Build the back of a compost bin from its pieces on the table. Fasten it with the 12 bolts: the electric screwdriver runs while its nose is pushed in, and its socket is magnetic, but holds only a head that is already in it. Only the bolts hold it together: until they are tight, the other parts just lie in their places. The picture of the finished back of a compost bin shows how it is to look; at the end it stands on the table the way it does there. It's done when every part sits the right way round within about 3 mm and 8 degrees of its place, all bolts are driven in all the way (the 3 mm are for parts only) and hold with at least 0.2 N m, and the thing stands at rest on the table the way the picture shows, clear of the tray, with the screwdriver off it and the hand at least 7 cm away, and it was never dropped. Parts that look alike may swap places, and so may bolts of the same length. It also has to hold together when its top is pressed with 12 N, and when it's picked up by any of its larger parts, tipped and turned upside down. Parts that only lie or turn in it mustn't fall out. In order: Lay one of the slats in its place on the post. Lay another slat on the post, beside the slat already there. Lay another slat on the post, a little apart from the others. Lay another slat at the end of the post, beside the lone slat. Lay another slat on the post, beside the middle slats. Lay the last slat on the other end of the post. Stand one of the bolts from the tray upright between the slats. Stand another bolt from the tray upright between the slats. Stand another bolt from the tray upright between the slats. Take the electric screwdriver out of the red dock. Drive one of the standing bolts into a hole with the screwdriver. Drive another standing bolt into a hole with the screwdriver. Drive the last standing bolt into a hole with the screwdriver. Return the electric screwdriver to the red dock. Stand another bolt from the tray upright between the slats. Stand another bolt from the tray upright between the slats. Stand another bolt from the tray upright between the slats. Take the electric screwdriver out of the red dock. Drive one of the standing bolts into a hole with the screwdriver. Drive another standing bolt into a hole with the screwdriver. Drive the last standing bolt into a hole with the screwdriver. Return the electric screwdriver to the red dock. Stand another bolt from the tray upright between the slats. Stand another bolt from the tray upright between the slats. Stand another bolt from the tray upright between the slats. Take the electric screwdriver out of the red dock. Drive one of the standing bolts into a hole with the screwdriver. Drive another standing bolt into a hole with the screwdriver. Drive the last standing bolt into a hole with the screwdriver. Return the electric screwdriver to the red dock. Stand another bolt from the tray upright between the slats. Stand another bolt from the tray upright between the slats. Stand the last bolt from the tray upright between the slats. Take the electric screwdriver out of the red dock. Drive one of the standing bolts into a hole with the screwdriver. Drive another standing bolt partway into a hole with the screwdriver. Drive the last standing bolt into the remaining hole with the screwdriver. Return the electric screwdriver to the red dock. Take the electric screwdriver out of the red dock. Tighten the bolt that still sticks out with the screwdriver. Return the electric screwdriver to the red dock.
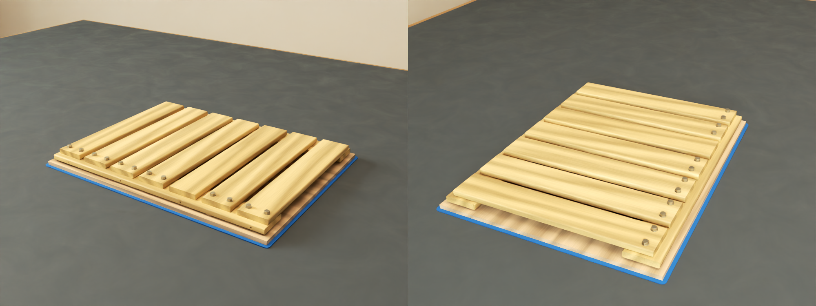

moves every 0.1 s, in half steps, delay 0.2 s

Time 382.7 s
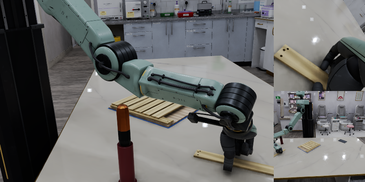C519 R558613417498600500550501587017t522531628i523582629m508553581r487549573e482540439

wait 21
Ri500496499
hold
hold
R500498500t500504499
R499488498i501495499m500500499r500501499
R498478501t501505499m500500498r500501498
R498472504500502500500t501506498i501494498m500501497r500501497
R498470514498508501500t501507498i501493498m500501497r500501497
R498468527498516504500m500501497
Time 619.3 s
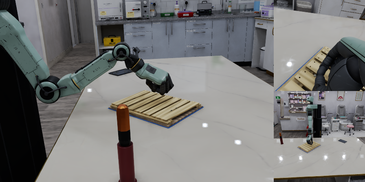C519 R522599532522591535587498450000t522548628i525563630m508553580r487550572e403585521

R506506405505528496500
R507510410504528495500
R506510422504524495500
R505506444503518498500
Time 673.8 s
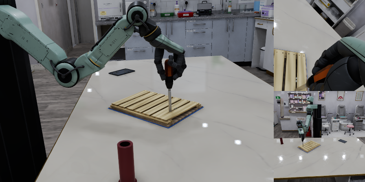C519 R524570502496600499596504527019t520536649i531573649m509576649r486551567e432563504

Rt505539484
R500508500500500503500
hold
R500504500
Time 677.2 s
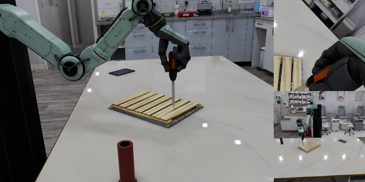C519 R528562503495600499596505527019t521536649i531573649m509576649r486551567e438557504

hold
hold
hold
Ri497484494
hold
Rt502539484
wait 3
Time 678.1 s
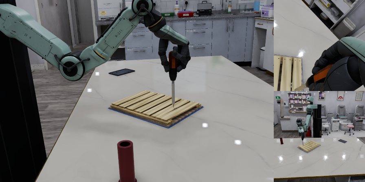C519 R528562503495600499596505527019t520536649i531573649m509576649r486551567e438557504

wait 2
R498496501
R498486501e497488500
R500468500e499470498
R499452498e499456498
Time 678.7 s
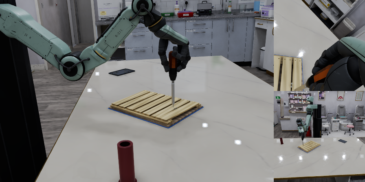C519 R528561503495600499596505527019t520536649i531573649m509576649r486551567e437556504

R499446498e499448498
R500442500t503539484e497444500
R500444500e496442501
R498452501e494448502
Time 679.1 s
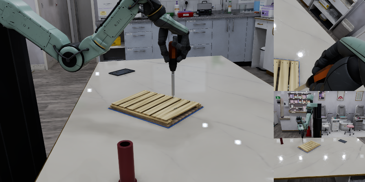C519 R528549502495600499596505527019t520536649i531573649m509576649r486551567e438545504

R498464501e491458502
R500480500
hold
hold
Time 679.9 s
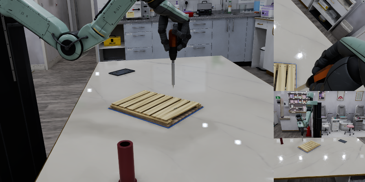C519 R528542503495600499596505527019t520536649i531573649m509576649r486551567e438537504

hold
R494500509
R487506525m498479490
R478512547
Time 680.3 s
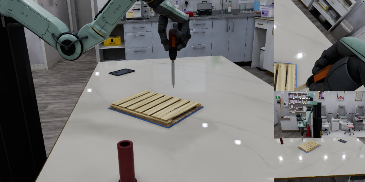C519 R528542503495600499596505527019t520536649i531573649m509576649r486551567e438538504

R472516566
R471518575
R470520576
R467522575
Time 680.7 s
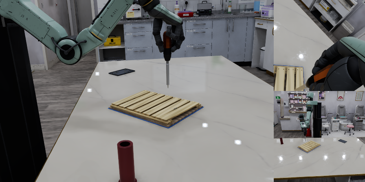C519 R522546516496600499596504527019t520536649i531573649m508576649r486551567e433544511

R467524573
R469524574
R471522575498498501500
R473520576
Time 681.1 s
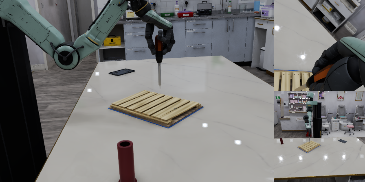C519 R515551533496600499596505527019t520536649i531573649m508576649r486551567e427551520

R471520577t503538484
R468520577501500502500
R467520575
R467520573
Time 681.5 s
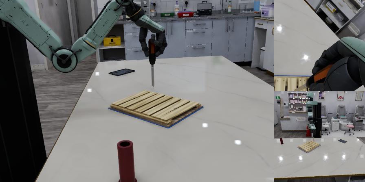C519 R509557550495600498596505528019t520536649i531573649m508576649r486551567e421555529

R469520571
R476516561
R482512546
R489506528
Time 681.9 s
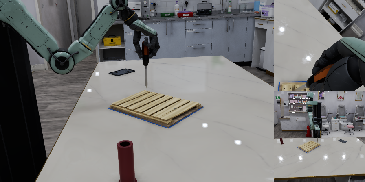C519 R503561566495600498596506527019t520536649i531573649m508576649r486551567e415558536

hold
hold
hold
hold
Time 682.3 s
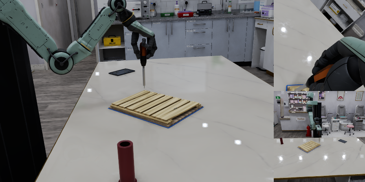C519 R501562570495600498596506528019t520536649i531573649m508576649r486551567e414559537

hold
hold
hold
hold
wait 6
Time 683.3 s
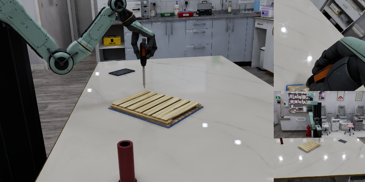C519 R501562569495600499596506528019t520536649i531573649m508576649r486551567e414559537

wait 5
Rt502538484
hold
R498502501
R498506504
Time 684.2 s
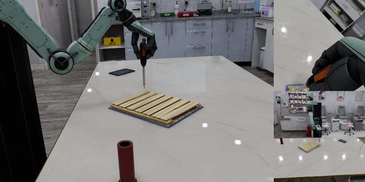C519 R501562569495600499596506528019t520536649i531573649m508576649r486551567e414559537

R496508505
R497506502
R500504500
R500504500
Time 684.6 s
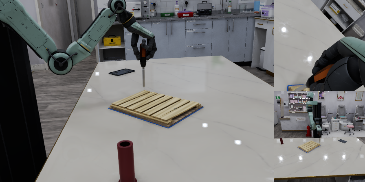C519 R501564570494600499596506528019t520536649i531573649m508576649r486551567e413559537

hold
R499500498
hold
Rt503538484
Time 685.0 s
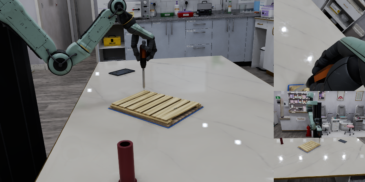C519 R501565570494600499596506528019t520536649i531573649m508576649r486551567e413560537

R498500501
R500500503
hold
hold
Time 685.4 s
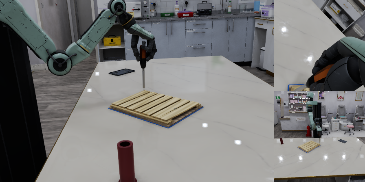C519 R501565570494600499596506528019t520536649i531573649m508576649r486551567e412560537

hold
hold
hold
hold
hold
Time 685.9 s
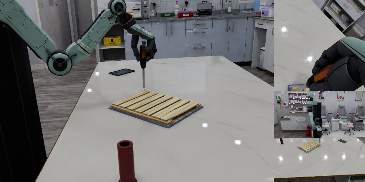C519 R501565570495600499596506528019t520536649i531573649m508576649r486551567e412560537

hold
hold
hold
hold
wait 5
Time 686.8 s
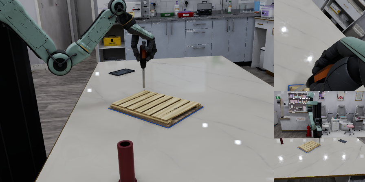C519 R501565570495600499596506528019t520536649i531573649m508576649r486551567e412560537

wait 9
R500500497
hold
R500500500
R500500503
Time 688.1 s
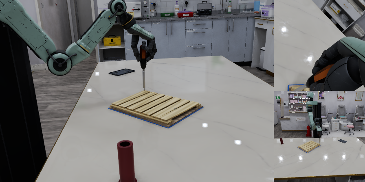C519 R501566570495600499596506528019t520536649i531573649m508576649r486551567e412560537

R498500501
R497500500
R496500498
R498498497
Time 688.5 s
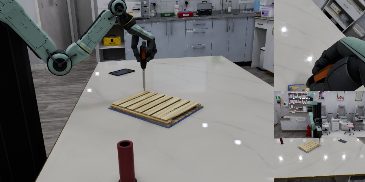C519 R501566570495600499596506528019t520536649i531573649m508576649r486551567e412560537

R500498497
R503498498
R503498500
R502498503
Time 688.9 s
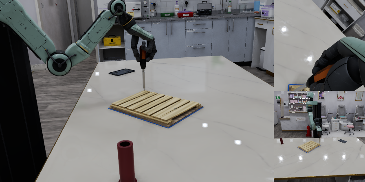C519 R501566570495600499596506528019t520536649i531573649m508576649r486551567e412560537

hold
R498498501
R496500501
hold
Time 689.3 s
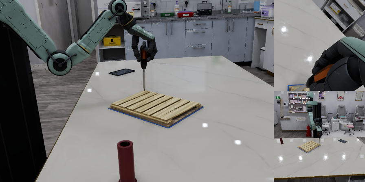C519 R501566570495600499596506528019t520536649i531573649m508576649r486551567e412560537

R496498498
R498498497
R500500497
R503498498
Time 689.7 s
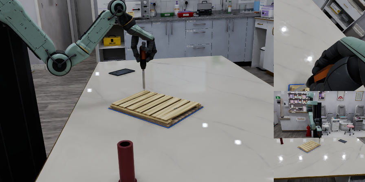C519 R501566570495600499596506528019t520536649i531573649m508576649r486551567e412560537

R503498500
hold
R500498503
R500498503
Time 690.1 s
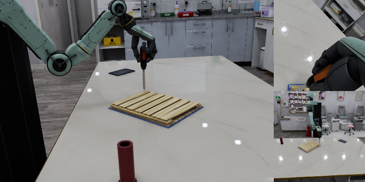C519 R501566570495600499596506528019t520536649i531573649m508576649r486551567e412560537

R497500502
hold
R498498497
R499498496
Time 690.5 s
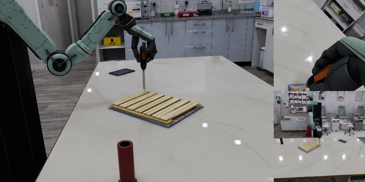C519 R501567571495600499596506528019t520536649i531573649m508576649r486551567e412560537

hold
R500500500t504539483
hold
hold
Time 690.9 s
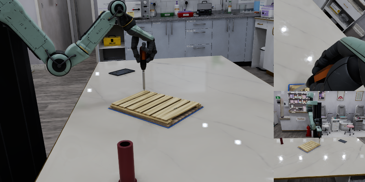C519 R501567570495600499596506528019t520536649i531573649m508576649r486551567e412560537

hold
hold
hold
hold
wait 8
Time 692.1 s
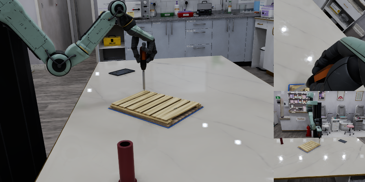C519 R501567570495600499596506528019t520537648i531573649m508576649r486551567e411560537

hold
hold
hold
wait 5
Rt503538484
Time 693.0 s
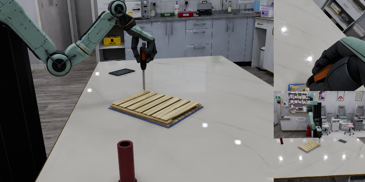C519 R501567570495600499596506528019t520537648i531573649m508576649r486551567e411560537

hold
hold
hold
hold
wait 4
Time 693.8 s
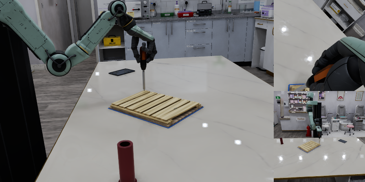C519 R501567570495600499596506528019t520536648i531573649m508576649r486551567e411560537

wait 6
R500498500
R500502500
R500506500
R500508500
R500508500
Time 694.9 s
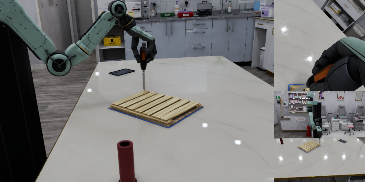C519 R501568570495600499596506528019t520537648i531573649m508576649r486551567e411561537

R499510498
R499510498498500501500
hold
R498508501
